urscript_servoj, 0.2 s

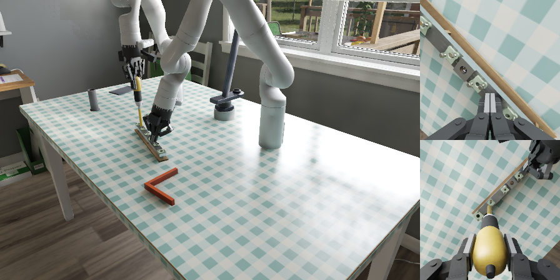R joints 8 24 -39 97 16 65 71, 401 -86 993, 0 1 -100, 85 53 0, 36. L joints 6 39 -32 122 60 11 63, 427 64 816, 18 -30 -94, -46 82 -35, 0. Camera 980 1032 1339, -59 -68 -44, -76 65 -1
servoj([0.1324, 0.4187, -0.6790, 1.6865, 0.2781, 1.1348, 1.2429]) # right
rq_move(147) # right
servoj([0.1006, 0.6826, -0.5634, 2.1303, 1.0555, 0.1884, 1.0970]) # left
rq_move(255) # left

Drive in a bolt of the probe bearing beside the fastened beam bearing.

servoj([0.1381, 0.4267, -0.6755, 1.6886, 0.2842, 1.1202, 1.2376]) # right
rq_move(176) # right
servoj([0.1477, 0.6962, -0.4988, 2.1305, 1.0834, 0.1484, 1.0647]) # left
